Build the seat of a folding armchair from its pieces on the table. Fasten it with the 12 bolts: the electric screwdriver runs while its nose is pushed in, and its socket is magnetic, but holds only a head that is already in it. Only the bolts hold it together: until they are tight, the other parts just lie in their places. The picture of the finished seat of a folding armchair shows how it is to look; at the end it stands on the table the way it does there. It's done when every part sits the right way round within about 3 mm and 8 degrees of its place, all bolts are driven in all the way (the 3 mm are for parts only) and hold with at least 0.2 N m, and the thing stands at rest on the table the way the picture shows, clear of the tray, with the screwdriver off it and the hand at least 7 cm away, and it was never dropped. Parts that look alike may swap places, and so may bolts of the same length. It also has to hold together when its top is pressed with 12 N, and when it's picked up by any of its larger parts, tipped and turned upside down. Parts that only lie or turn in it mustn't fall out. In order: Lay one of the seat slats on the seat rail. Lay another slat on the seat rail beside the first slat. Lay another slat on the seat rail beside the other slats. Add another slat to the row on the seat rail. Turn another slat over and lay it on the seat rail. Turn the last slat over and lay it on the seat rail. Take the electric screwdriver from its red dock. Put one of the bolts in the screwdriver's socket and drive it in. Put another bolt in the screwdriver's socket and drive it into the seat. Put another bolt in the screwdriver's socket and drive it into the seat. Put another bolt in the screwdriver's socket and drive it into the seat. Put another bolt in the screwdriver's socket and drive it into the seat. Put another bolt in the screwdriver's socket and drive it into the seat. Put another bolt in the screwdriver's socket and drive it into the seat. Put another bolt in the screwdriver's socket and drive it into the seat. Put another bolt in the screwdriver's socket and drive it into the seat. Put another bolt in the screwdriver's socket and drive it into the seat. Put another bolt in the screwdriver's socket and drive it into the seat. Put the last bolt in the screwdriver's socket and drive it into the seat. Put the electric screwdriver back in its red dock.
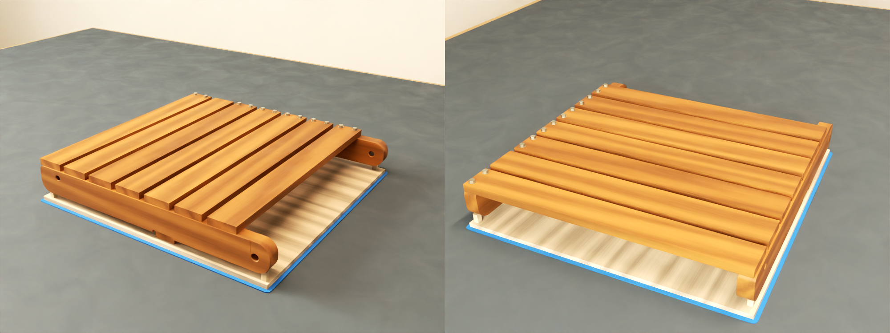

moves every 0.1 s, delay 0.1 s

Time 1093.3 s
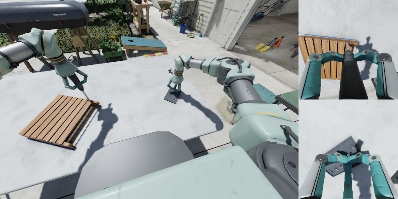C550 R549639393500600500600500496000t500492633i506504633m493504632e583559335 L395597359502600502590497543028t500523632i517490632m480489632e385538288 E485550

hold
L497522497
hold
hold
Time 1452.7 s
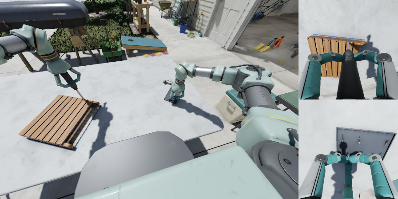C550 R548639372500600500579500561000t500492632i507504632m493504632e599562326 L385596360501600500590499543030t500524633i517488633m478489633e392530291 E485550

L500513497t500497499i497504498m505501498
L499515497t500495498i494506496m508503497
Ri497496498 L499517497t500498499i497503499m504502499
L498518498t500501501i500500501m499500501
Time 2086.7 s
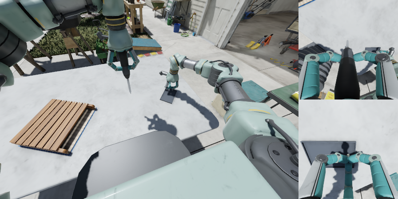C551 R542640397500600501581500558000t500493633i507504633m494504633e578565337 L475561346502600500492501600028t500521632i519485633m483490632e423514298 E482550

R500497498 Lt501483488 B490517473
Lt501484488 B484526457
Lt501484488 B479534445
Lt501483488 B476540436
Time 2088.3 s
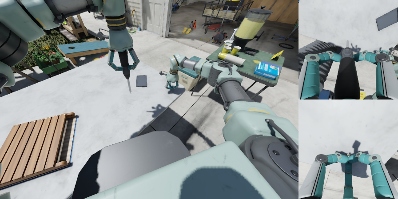C551 R542641396500600500581500558000t500493633i507504633m494504633e578564332 L475562346502600499492501600028t500521632i519485633m483490632e424514296 E482550

Lt501483488 B471533435
Lt501483488 B470535431
Lt501483488 B470535430
Lt501483488 B472533433
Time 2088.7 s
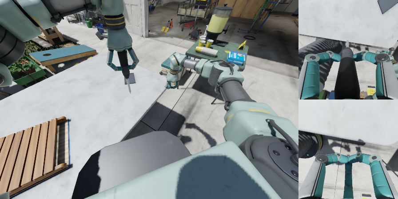C550 R542639397500600501581499558000t500493633i507504633m494504633e578564337 L474560346502600500492500600028t500521632i519485633m483490632e423514298 E482550

Lt501483488 B476529441
Lt501483488 B480523453
Rt500502499 Lt501483488 B485516467
Lt501483488 B492508483
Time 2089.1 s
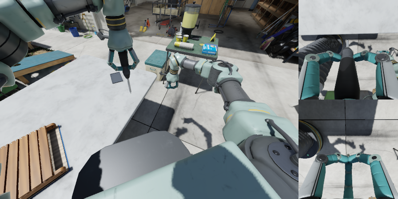C550 R542640397500600501581499558000t500493633i507504633m494504633e578565338 L475561347502600500492501600028t500521632i519485633m483490632e424514299 E482550

Lt501483488
Lt501483488
Lt501483488
Lt501483488
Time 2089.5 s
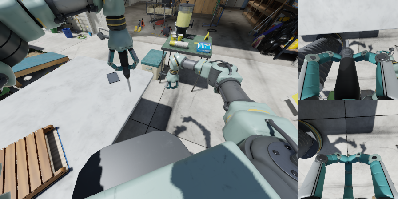C550 R542640398500600501581500558000t500493633i507504633m494504633e577565338 L475561347502600500492501600028t500521632i519485633m483490632e424514299 E482550

Lt501483488
Lt501483488
Lt501483488
Lt501483488
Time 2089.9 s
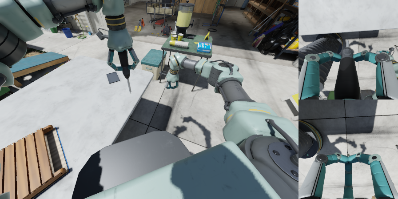C551 R542640397500600501581499558000t500493633i507504633m494504633e578564337 L475561346502600500492501600028t500521632i519485633m483490632e423514298 E482550

Lt501483488
Lt501483488
Lt501483488
Lt501483488
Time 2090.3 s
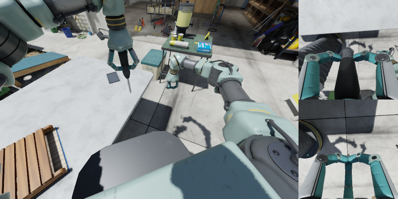C551 R542640397500600501581500558000t500493633i507504633m494504633e578564337 L475561346502600499492501600028t500521632i519485633m483490632e424514297 E482550

Lt501483488
Lt501483488
Lt501483488 E501500
Lt501483488 E512500
Lt501483488 E535500
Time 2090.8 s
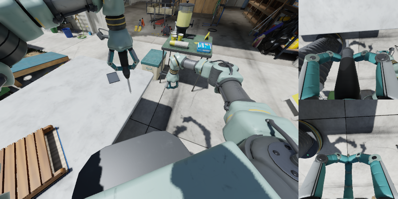C551 R542640397500600501581499558000t500493633i507504633m494504633e578564337 L475561346502600500492501600028t500521632i519485633m483490632e424514298 E482550

Lt501483488 E565500
Lt501483488 E597500
Lt501483488 E624500
Lt501483488 E644500
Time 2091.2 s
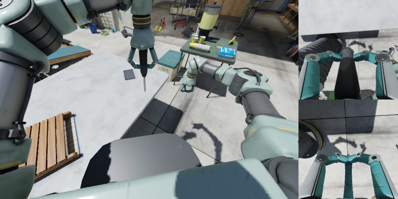C551 R579640383500600501592500538000t500493633i507504633m494504633e600564316 L501561349502600499515501599028t500521632i519485633m483490632e441514313 E495550

Lt501483488 E655500
Lt501483488 E658500
Lt501483488 E651500
Lt501483488 E636500
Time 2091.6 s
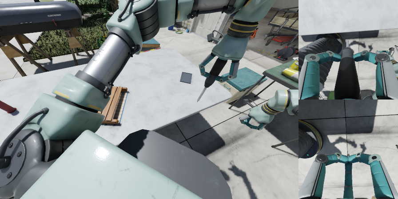C550 R654640305501600500597500475000t500493633i507504633m494504633e631564239 L572561325501600498571501570028t500521632i519485633m483490632e502514332 E532550

Lt501483488 E612500
Lt501483488 E582500
Lt501483488 E548500
Lt501483488
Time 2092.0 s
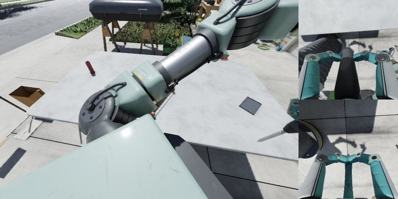C550 R671640218501600500571500430000t500493633i507504633m494504633e618564172 L610561276500600498597501525028t500521632i519485633m483490632e553514318 E562550

Lt501483488
Lt501483488
Lt501483488
Lt501483488
hold
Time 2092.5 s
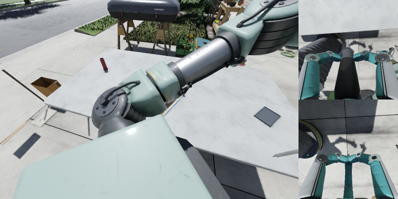C550 R669640204501600500566500424000t500493633i507504633m494504633e613565163 L613561267500600498598501517028t500521632i519485633m483490632e559514313 E567550

hold
Lm513509490
hold
Lt501483488
Lt501483488
Lt501483488
Lt501483488
Lt501483488
Lt501483488
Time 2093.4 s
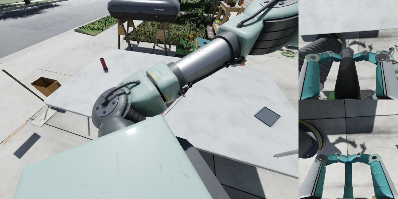C550 R669640204501600500566500424000t500493633i507504633m494504633e613565163 L613561267500600498598501517028t500521632i519485633m483490632e559514313 E567550

Lt501483488
Lt501483488
Lt501483488
Lt501483488
Lt501483488
Lt501483488
Lt501483488
Lt501483488
Lt501483488
Lt501483488
Lt501483488
Lt501483488
Lt501483488
Lt501483488
Lt501483488
Lt501483488i480519482
Lt501483488
Lt501483488i481518483
Lt501484488m513509491
Lt501484488i481518482
Lt501483488
Li480518482
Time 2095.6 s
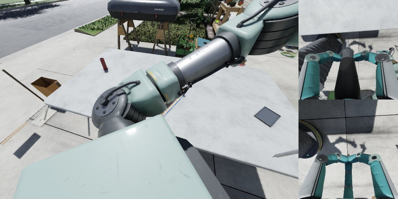C550 R669640204501600500566500424000t500493633i507504633m494504633e613565163 L613561267500600498598501517028t500521632i519486633m483490632e559514313 E567550

Lt501483488
Lt501483488
Lt501483488i481518482
Lt501483488
Lt501483488
Lt501483488
Lt501483488
Lt501483488
Lt501483488
Lt501483488
Lt501483488
R498493500 L495499504500501499500t501483488
R497487500 L490500510500502499500t501483488
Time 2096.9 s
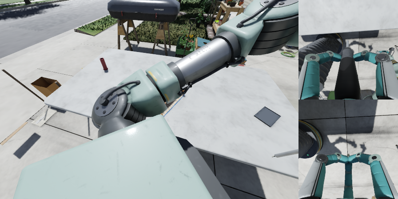C550 R669640204501600500566500424000t500493633i507504633m494504633e613565163 L613561267500600498599501517028t500521632i519486633m483490632e559514313 E567550

R491482508502499501500 L481501522500504498500t501483488
R482481519506497502500 L471502534500507497500t501483488
R472484532509495504500 L465504543500508496500t501483488
R465488540512493504500 L463505545501509496500t501483488
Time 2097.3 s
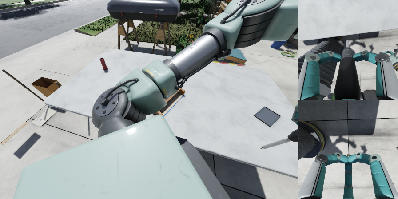C550 R665634209499600505567504426000t500493633i507504633m494504633e613562161 L605562276503600498599497511028t500521632i519486633m483490632e555515324 E567550

R462492544513493505500 L463505545501509496500t501483488
R463492543514493505500 L465505544501510496500t501483487
R463493543514493505500 L465505544501510496500t501483487
R461494544515492504500 L464505545501510496500t501483487
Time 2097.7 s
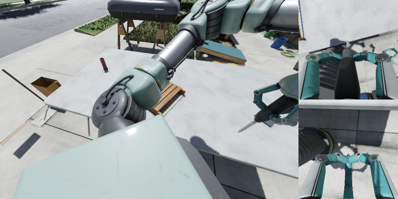C550 R654632223493598519572518433000t500493633i507504633m494504633e612564159 L594565291508600499600492500028t500521632i519486633m483490632e541517343 E567550

R461495546515493504500 L462506546502509497500t501483488
R463495547515493503500 L463507546502509497500t501483488
R464496548515493503500 L464507546502510496500t501483488
R464497547515493503500 L464506547502510496500t501483488i481518483
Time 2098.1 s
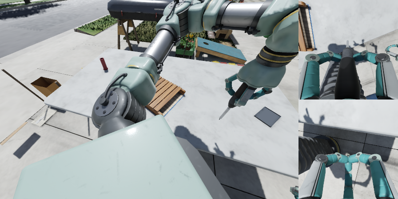C550 R638630243485591538578535447000t500493633i507504633m494504633e612569160 L579569311514599499598486486028t500521632i519486633m483490632e524521358 E567550

R464497546515494503500 L463506548502509496500t501483488
R465495544515494502500 L462506547502509496500t501483488
R464495543515494502500 L462506546502509496500t501484488
R462495543516494502500 L463506547503509496500t501484488
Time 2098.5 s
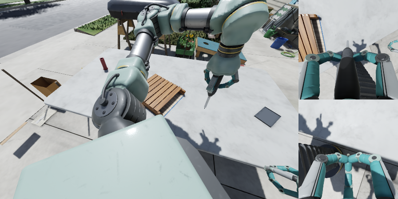C550 R626629259478583551580545460000t500493633i507504633m494504633e611577164 L567571327519598499595481475027t500521632i519486633m483490632e500527368 E567550

R461496544516494501500 L464507547503509496500t501483488
R462497544516495501500e491531521 L465508547503510496500
R463496542516495501500 L464508545503510496500t501483488i482518483
R463496539516495501500 L463507544504509496500t501484488
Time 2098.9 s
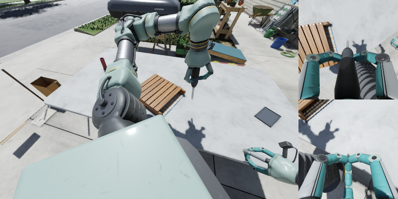C550 R610627279472569566581554478000t500493633i507504633m494504633e609586171 L552575347525597499589477461027t500521632i519486633m483490632e477535372 E567550

R462493539516495500500 L463505543504509496500t501484488
R461492542516496500500 L464504542504509497500t501483488
R462493543516496500500 L464505543504509497500t501483488
R463494542517496500500 L464506544504509496500t501484488
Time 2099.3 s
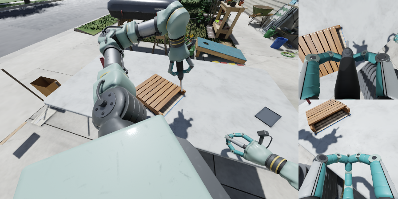C550 R596625295467554577582557495000t500493633i507504632m494504633e605596179 L538578364530595500582474449027t500521632i520486633m483490632e457544369 E567550

R463495541517497500500 L464507544504509496500t501484488
R463495541516498500500 L465505542504509496500t501484488
R463495543516498499500 L465505542504509496500t501483488i481517483
R463495544517498499500 L465505543505509496500t501483488
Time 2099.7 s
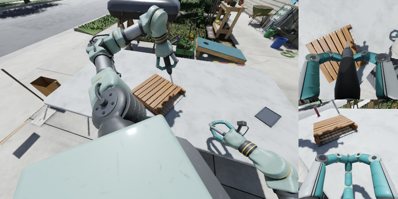C550 R582623312463537585582557511000t500493633i507504632m494504633e597606190 L525582381536593500574472439027t500521632i520486633m483490632e443552364 E567550

R463495544516498499500 L464505545505509496500t501484488e484510490
R464496542515498499500 L463505547505509496500t501484488i482517484
R471496534513499499500 L462505547505509496500t501483488
R480498523509500499500 L462506546505509496500i481517483
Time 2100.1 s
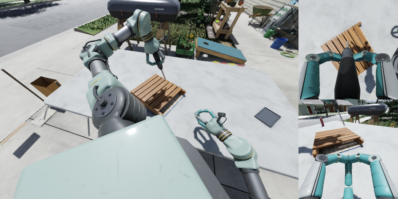C550 R568622329461519590582552525000t500493633i507504632m494504633e586615204 L512585399541591501564471429027t500521632i520486633m483490632e436556360 E567550

R490497511505500500500 L463505544505509496500t501483488e500500500
L464505543506508496500t501484488
R499498499501500500500 L467506540506508497500t501484488i482517484
L471507537505507497500t501483488
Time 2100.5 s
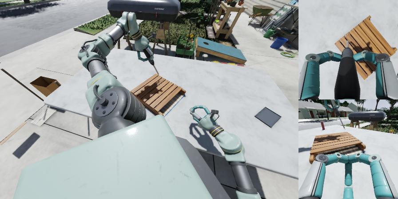C550 R564621334460514591582550528000t500493633i507504632m494504633e581618210 L498588417547588502554473421027t500521632i519486633m483491632e434556359 E567550

L480509527504505498500t501483488
L490512515t501484488i481517483
L497511505t501484488
L500507500t501483488
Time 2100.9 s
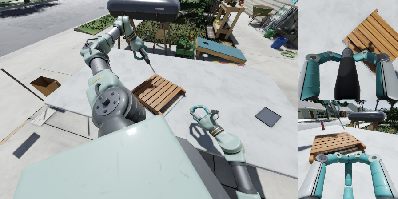C551 R564621334461514591582550528000t500493633i507504632m494504633e581618210 L491592427549587502549475417027t500521632i519486633m483491632e437554360 E567550

L500502498t501483488
Lt501484488i482517484
L499498498t501484488
Lt501484488m512508492
Lt501483488
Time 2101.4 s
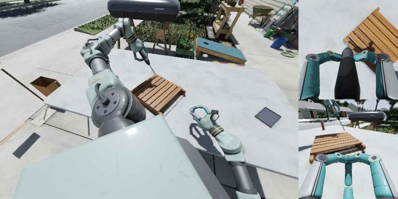C550 R564621334461514591582550528000t500493633i507504632m494504633e581618210 L491595427548587503549475417027t500521632i519486633m483491632e437554360 E567550

Lt501483488
Lt501484488
Lt501484488
Lt501484488
Lt501483488
Lt501483488
Lt501484488
Lt501484488
Lt501484488
Lt501483488i481517484
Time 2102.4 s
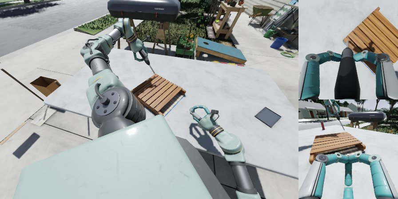C550 R564620334461514591582550528000t500493633i507504632m494504633e581618210 L491595427548587503549475417027t500521632i519486633m483491632e437554360 E567550

Lt501483488
Lt501484488
Lt501484488i482516484
Lt501484488
Lt501484488
Lt501483488
Lt501484488
Lt501484488
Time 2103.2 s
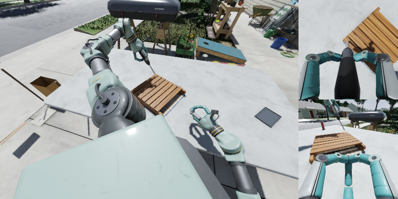C550 R564620334461514591582550528000t500493633i507504632m494504633e581618210 L491595427548587503549475417027t500521632i519486633m483491632e437554360 E567550

Lt501484488
Lt501483488
Lt501484488
Lt501484488
Lt501484488
Lt501484488
Lt501484488
Lt501484488
Lt501484488m513509491
Lt501484488
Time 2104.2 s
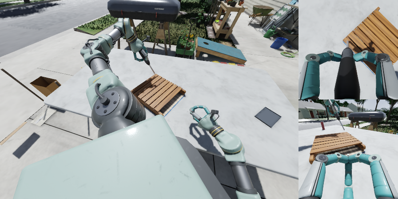C550 R564621334461514591582550528000t500493633i507504632m494504633e581618210 L491595427548587503549475417027t500521632i519486633m483491632e437554360 E567550

Lt501484488
Lt501484488
Lt501484488
Lt501484488
Lt501484488
Lt501484488
Lt501484488
Lt501484488
Lt501484488
Lt501484488
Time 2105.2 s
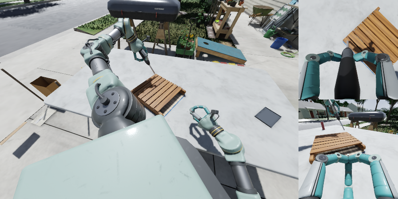C550 R564621334461514591582550528000t500493633i507504632m494504633e581618210 L491595427548587503549475417027t500521632i519486633m483491632e437554360 E567550

Lt501484488
Lt501484488
Lt501484488
Lt501484488
Lt501484488
Lt501484488
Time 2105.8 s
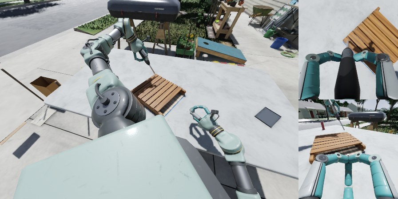C550 R564621334461514591582550528000t500493633i507504632m494504633e581618210 L491595427548587503549475417027t500521632i519486633m483491632e437554360 E567550

Lt501484488
Lt501484488
Lt501484488
Lt501484488i481516484
Lt501484488
L500497499t501484488
L501498499t501484488
L503499499500501499500t501484488
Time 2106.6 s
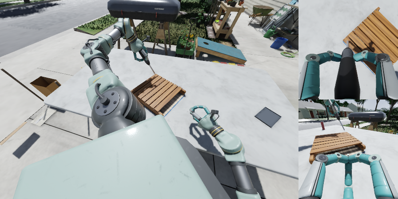C550 R564621334461514591582550528000t500493633i507504632m494504633e581618210 L491595427548587503549475417027t500521632i519486633m483491632e437554360 E567550

L504499499t501484488
L504499500500500499500t501484488
L504499500t501484488i482516484m513508491
L504500500500500499500t501484488
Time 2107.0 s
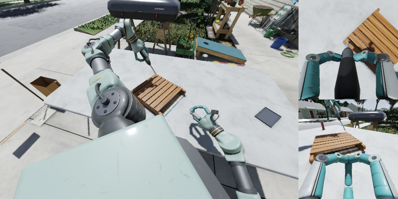C550 R564621334461514591582550528000t500493633i507504632m494504633e581618210 L493596428549587502549475416027t500521632i519486633m483491632e438554361 E567550

L505500500t501484488
L505500500500500499500t501484488
L504500500t501484488
L502499499501500499500t501484488
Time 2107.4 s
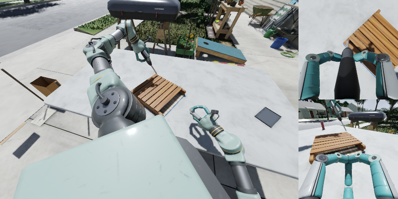C550 R564621334461514591582550528000t500493633i507504632m494504633e581618210 L495597429550587502548474416027t500521632i519486633m483491632e440554362 E567550

L501498499t501484488
Lt501484488
Lt501484488
Lt501484488
Lt501484488
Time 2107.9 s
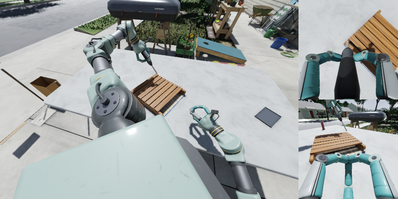C550 R564620334461514591582550528000t500493633i507504632m494504633e581618210 L496598429551586503548474416027t500521632i519486633m483491632e440554362 E567550

Lt501484488
Lt501484488
Lt501484488
Lt501484488
Lt501484488
Lt501484488
Lt501484488
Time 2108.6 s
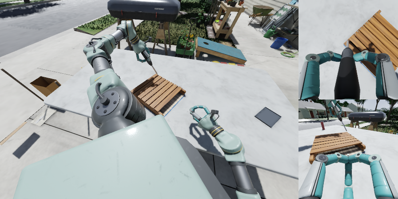C550 R564621334461514591582550528000t500493633i507504632m494504633e581618210 L496598429551586503548474416027t500521632i519486633m483491632e440554362 E567550

Lt501484488
Lt501484488
Lt501484488
Lt501484488
Lt501484488
Lt501484488
Lt501484488
Lt501484488
Lt501484488
Lt501484488
Lt501484488
Lt501484488
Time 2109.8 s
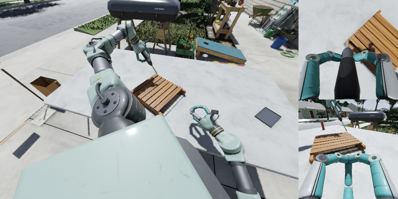C550 R564621334461514591582550528000t500493633i507504632m494504633e581618210 L496598429551586503548474416027t500521632i519486633m483491632e440554362 E567550

Lt501484488
Lt501484488
Lt501484488
Lt501484488
Lt501484488
Lt501484488
L500498498t501484488
L500498498500499501500t501484488
Lt501484488
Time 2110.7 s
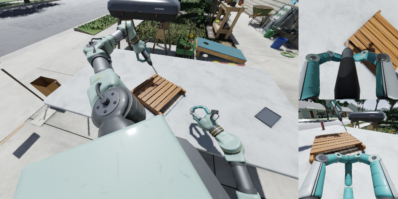C550 R564621334461514591582550528000t500493633i507504632m494504633e581618210 L496598429551586503548474416027t500521632i519486633m483491632e440554362 E567550

L499498498500500500500t501484488
L498498498t501484488
L498499498t501484488
Lt501484488
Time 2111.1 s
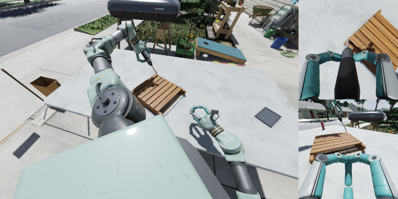C550 R564621334461514591582550528000t500493633i507504632m494504633e581618210 L495598429550586502548474416027t500521632i519486633m483491632e440554362 E567550

L500497498500500501500t501484488
L503495498500500504500t501484488
L509492499500500508500t501484488
L515490499500500512500t501484488m514508490
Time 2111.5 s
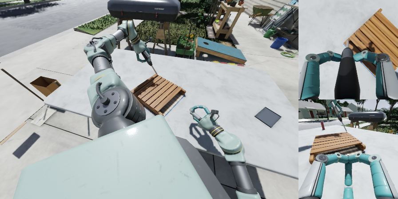C550 R564620334461514591582550528000t500493633i507504632m494504633e581618210 L496598429548588502549476417027t500521632i519486632m483491632e441553362 E567550

L520489499499500514500t501484488
L523489499499500516500t501484488i482516485
L524489499499500517500t501484488
L526490499499500518500t501484488
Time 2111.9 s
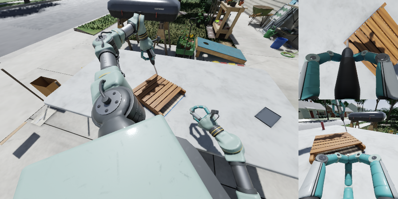C550 R564621334461514591582550528000t500493633i507504632m494504633e581618210 L503595430530595501553484417027t500521632i519486632m483491632e450549367 E567550

L526492499499500518500t501484488e551482512
Re496501503 L525494500499500517500t501484488i482515485
L522494500499500514500t501484488i483515486
L517495499500500511500t501484488i482515485
